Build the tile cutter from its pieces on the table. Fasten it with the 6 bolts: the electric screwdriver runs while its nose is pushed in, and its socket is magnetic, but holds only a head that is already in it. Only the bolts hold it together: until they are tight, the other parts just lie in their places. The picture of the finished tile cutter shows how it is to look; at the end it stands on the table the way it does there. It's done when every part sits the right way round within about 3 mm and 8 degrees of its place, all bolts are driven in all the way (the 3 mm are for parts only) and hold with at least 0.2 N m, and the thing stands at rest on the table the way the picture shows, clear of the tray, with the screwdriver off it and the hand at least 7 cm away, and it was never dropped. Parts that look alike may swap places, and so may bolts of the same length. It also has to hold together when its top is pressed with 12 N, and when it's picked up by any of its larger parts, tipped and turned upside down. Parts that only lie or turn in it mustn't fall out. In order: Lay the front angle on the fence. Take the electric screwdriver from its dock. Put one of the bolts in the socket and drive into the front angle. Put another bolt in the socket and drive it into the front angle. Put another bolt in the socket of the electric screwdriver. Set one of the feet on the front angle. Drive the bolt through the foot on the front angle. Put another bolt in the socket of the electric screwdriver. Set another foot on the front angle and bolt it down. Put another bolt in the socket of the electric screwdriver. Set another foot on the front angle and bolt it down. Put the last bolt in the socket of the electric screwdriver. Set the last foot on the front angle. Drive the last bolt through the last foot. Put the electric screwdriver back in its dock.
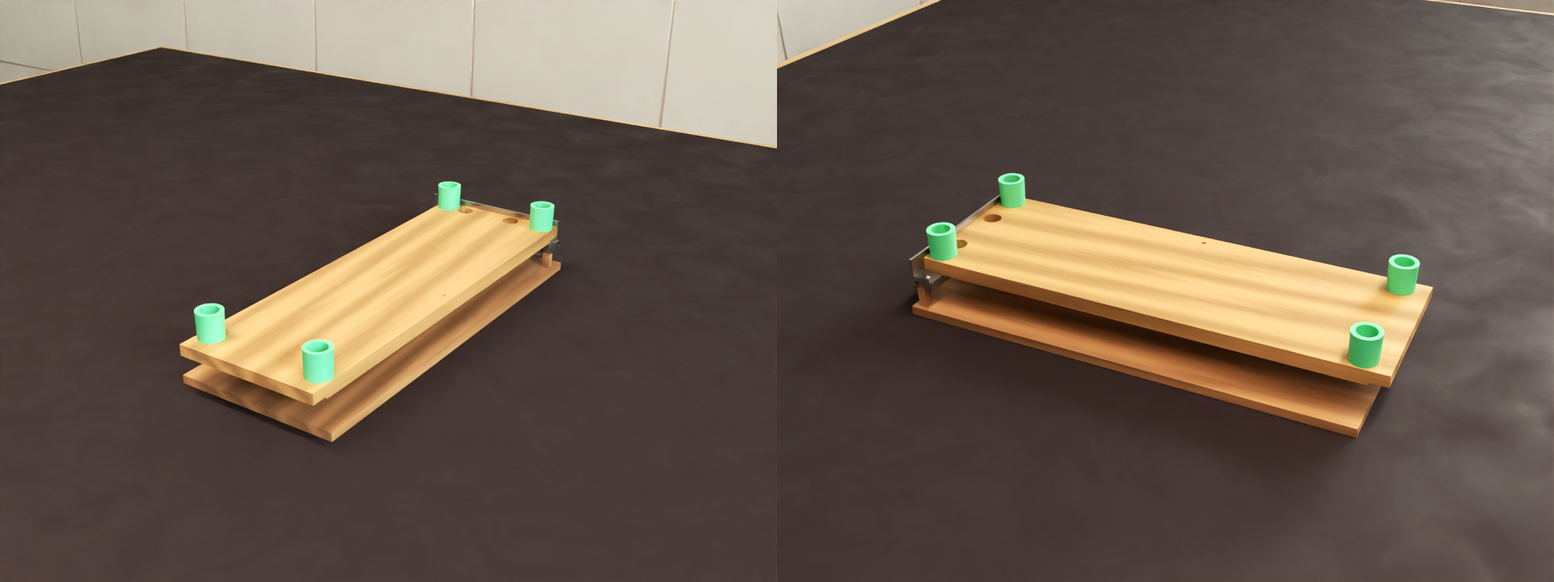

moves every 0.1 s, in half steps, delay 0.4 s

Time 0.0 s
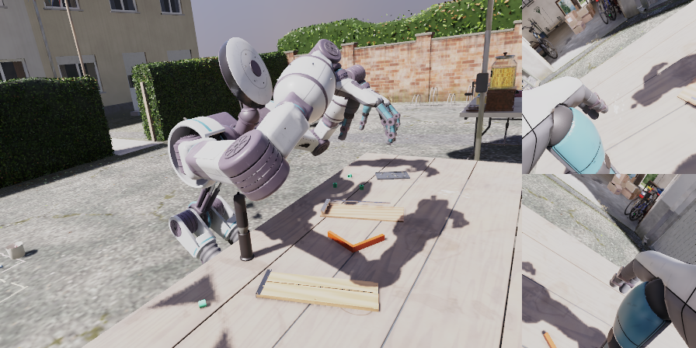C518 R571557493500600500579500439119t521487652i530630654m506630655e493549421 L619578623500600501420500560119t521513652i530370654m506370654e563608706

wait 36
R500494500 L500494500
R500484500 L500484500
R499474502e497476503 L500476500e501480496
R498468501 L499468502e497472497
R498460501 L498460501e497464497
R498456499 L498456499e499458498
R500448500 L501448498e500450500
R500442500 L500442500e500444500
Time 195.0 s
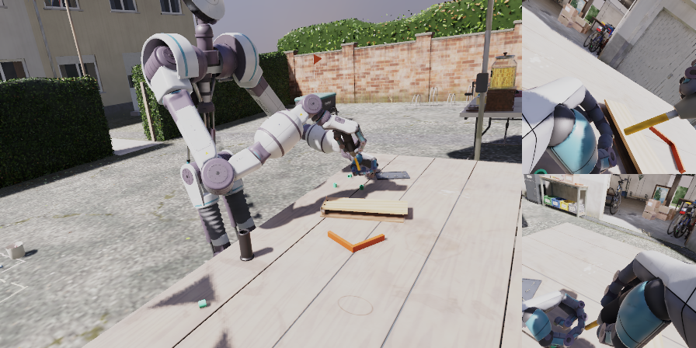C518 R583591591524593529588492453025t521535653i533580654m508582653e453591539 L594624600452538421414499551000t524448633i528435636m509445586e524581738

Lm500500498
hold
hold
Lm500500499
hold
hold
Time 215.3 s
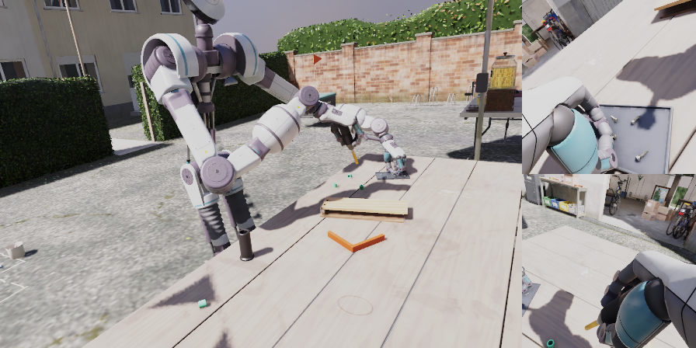C518 R581583588524593529588492453025t521535653i533580654m508582653e453588535 L649646653499600494453504588000t524450633i528434635m508446585e551558738

Ri499489497
L501498498
L499480498
L494462492497498503500t501497499
L481452478491494510500
L464458465485490517500
L452468456479488523500
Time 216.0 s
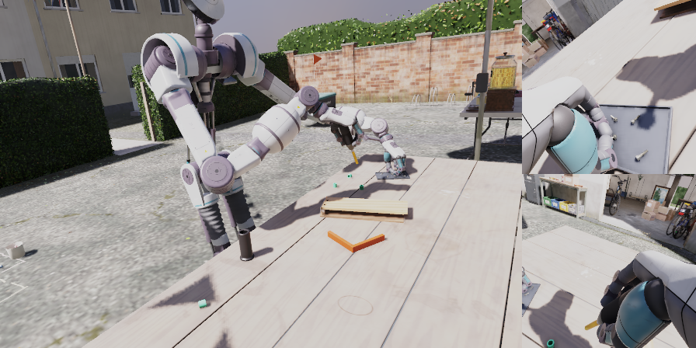C518 R580583588524593529588492453025t521535653i533580654m508582653e453588535 L649646653498600494453504588000t524450633i528434635m509445583e548564735

L445476450476488527500
L444480447476486527500
L446482448476486527500
L444484447476486527500
L442484447476486527500
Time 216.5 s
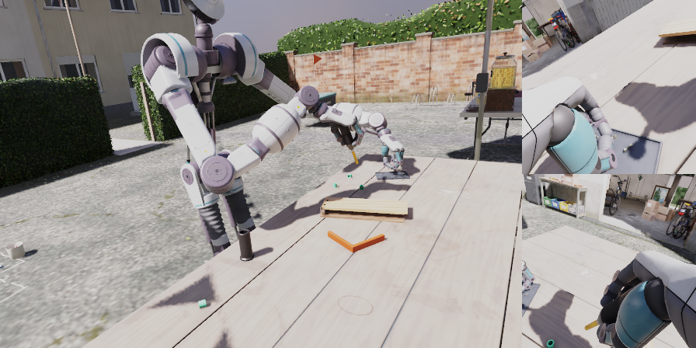C518 R580583588524593529588492453025t521535653i533580654m508582653e453588535 L640635644486597482445508583000t524450633i528434635m509445583e545563739

L442484447476486527500e472524503
Rt503527491 L442482445476486527500
L441486444476486527500
L442482445475486524500
L442484447477486525500
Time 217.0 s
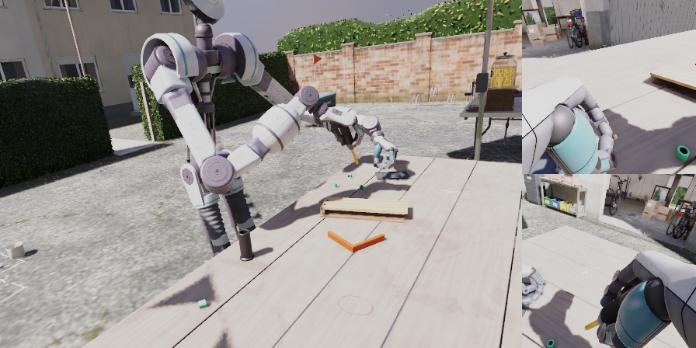C518 R581583588524593529588492453025t521535653i533580654m508582653e453588535 L626630631469587461434509574000t524450633i528434635m509445583e539568740

L440484446476486527500
L439486442476486527500
L442488445477488525500e458534486
R501500496504498501500 L449486451477488523500
R504500495506498502500 L457486459480490519500
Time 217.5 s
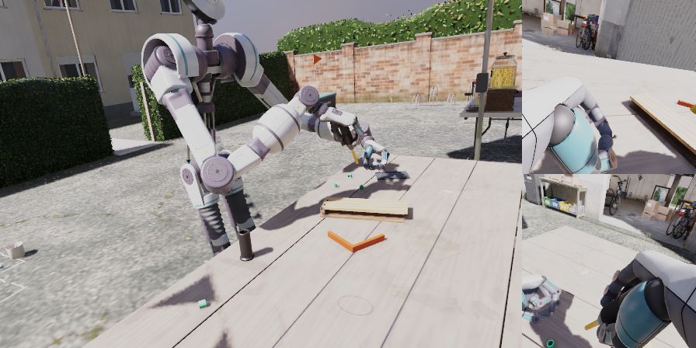C518 R581583588524593529588492453025t521535653i533580654m508582653e454588535 L610625615457567440423507563000t524450633i528434635m509445583e530576740

R502502494506498502500 L467494470488492515500
R501500496506498502500 L479494480491494510500
R501498496 L488498491
hold
hold
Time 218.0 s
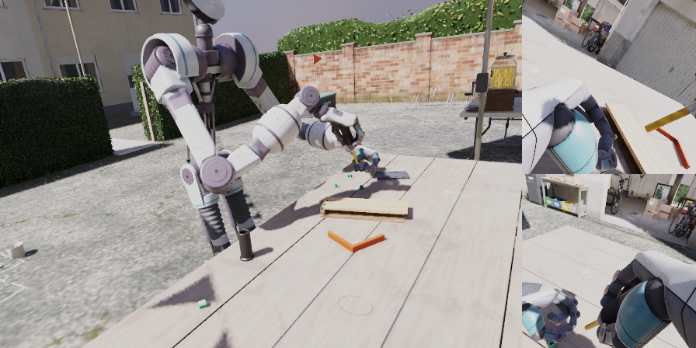C518 R581583588523592531589494454025t521535653i533580654m508582653e453588535 L596620601453543423415500553000t524450633i528434635m509445583e519584736

hold
hold
hold
hold
hold
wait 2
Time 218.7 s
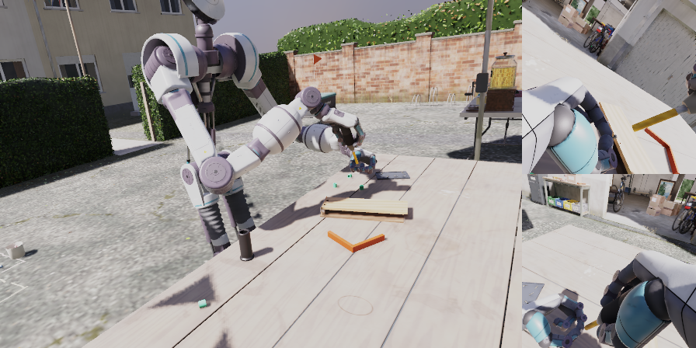C518 R581583587522592534589495455025t521535653i533580654m508582653e453588535 L593619598453538421414498551000t524450633i528434635m509445583e517586735

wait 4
Lt502498499
hold
hold
hold
Lt500497499
hold
hold
hold
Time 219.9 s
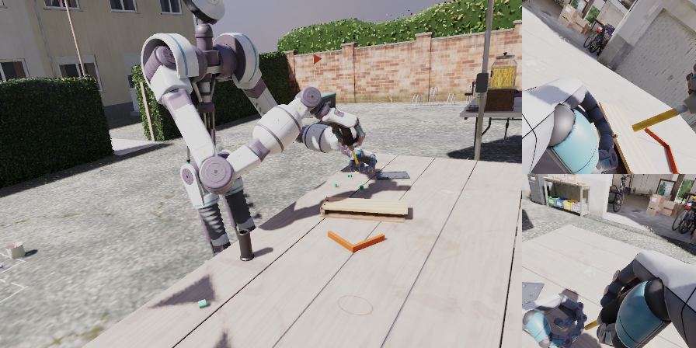C518 R581583587522592534589495455025t521535653i533580654m508582653e453588535 L593619598453538421414498551000t525450633i528434635m509445583e517586735

Li501503498
hold
hold
hold
hold
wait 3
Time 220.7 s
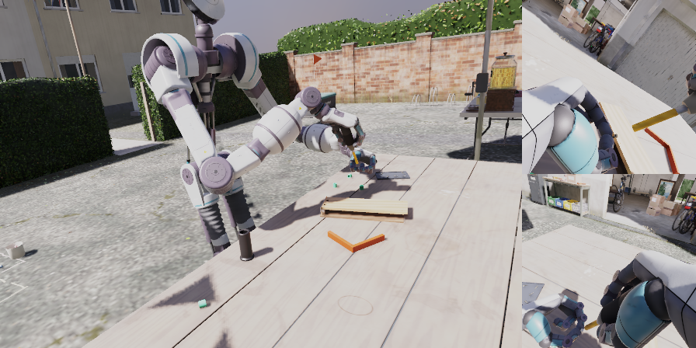C518 R581583587522592534589495455025t521535653i533580654m508582653e453588535 L593619598453538421414498551000t525449633i528434635m508445583e517586735

hold
hold
hold
hold
hold
hold
hold
hold
hold
hold
hold
hold
hold
hold
hold
hold
hold
hold
hold
hold
hold
hold
Rt503527491
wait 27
Rm500487495
hold
Ri498488496
hold
hold
Rm500488495
Ri498489497
hold
hold
R500498500
R501504504496500499500
R503510511494502500500
R502514515494502500500
R502514515494502498500
R503514511496502499500
R505510505 L500498500
R503504503498500499500
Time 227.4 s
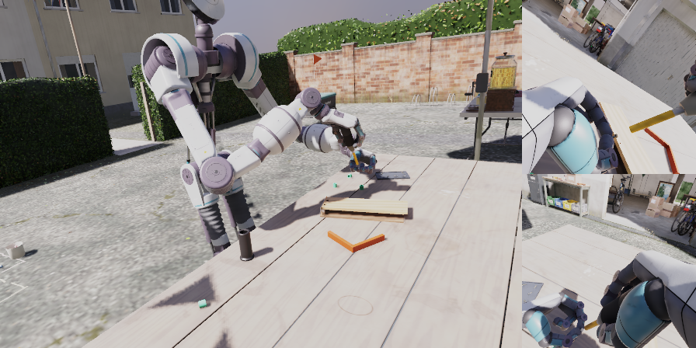C518 R581584588522592532589494454025t521535653i533580654m509582653e453589536 L593619598453538421414498551000t525449633i528434635m508445583e517586735

hold
hold
hold
hold
hold
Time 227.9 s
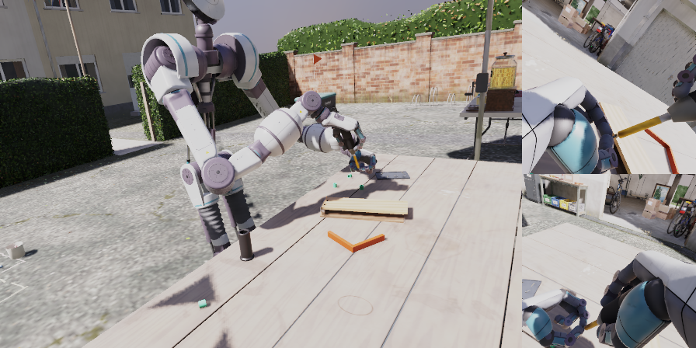C518 R583588590523593529588493453025t521535653i533580654m509582653e453590538 L593619598453538421414498551000t525449633i528434635m508445583e517586735

R500498500
R500500500
R502502501
R501504502
R501504502
R502506501 Li500504498
R504508501
R503508503
R503508503
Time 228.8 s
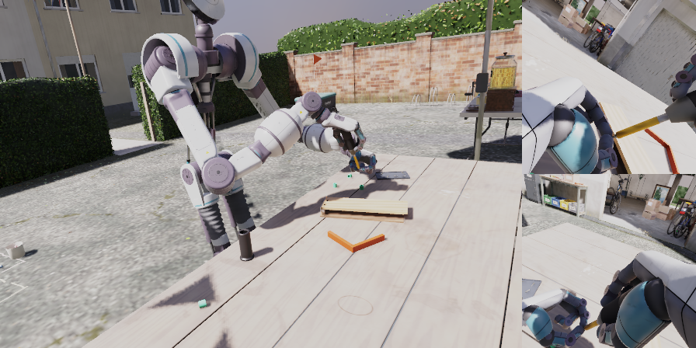C518 R583589591523593528588492453025t521535653i533580654m509582653e453590538 L593619598453538421414498551000t524449633i528434635m508445583e517586735

R503510503 Lt502498499
R503510503t504528491
hold
R501504502 L498494499
hold
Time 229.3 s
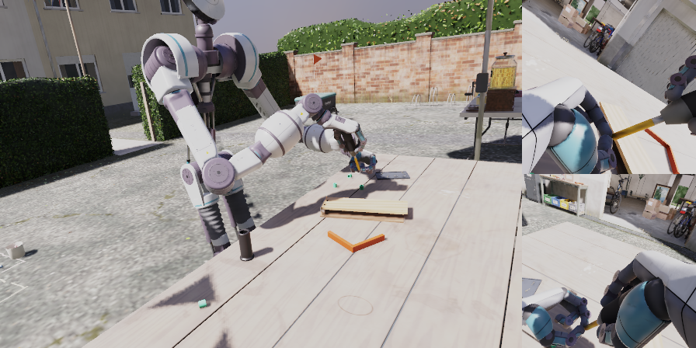C518 R584591591523593528588492453025t521535653i533580654m509582653e453590539 L593619598453538421414498551000t523449633i528434636m509445583e517586735

R499504504 Lt504497499
hold
R498504499 Lm500500499
R501504498 Lt504496499i501505497m500500498
Lm500500497
